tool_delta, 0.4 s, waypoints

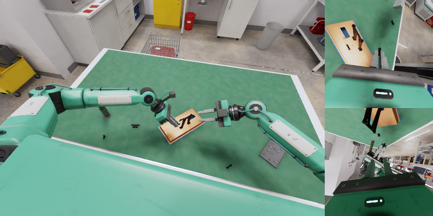R 179 532 324, -88 46 14, 7 41 -91, 25. L 68 608 327, 65 71 -28, -12 -27 -96, 6. Base. Camera 772, 0 82 57, 100 0 0

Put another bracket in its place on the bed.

R488467515487512444503 L457481505520457468494 B500500500
